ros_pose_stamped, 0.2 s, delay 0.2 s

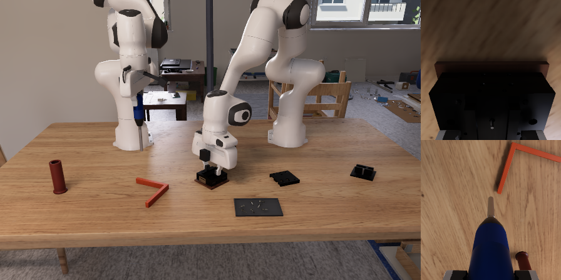R 400 -260 309, 0 0 -100, 98 -17 0, 35. L 415 -8 50, 6 -7 -100, 75 66 0, 44. Camera 1541 -49 631, -92 3 -38, 3 100 0
right_pose: {position: {x: 0.4004, y: -0.2605, z: 0.3088}, orientation: {x: -0.766, y: -0.643, z: 0.001, w: 0.001}}
right_gripper: {position: 0.0345}
left_pose: {position: {x: 0.4154, y: -0.0084, z: 0.0497}, orientation: {x: 0.412, y: 0.910, z: -0.017, w: 0.042}}
left_gripper: {position: 0.0444}

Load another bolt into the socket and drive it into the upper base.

right_pose: {position: {x: 0.4004, y: -0.2604, z: 0.3098}, orientation: {x: -0.766, y: -0.643, z: 0.001, w: 0.001}}
right_gripper: {position: 0.0000}
left_pose: {position: {x: 0.4155, y: -0.0080, z: 0.0640}, orientation: {x: 0.408, y: 0.912, z: -0.016, w: 0.046}}
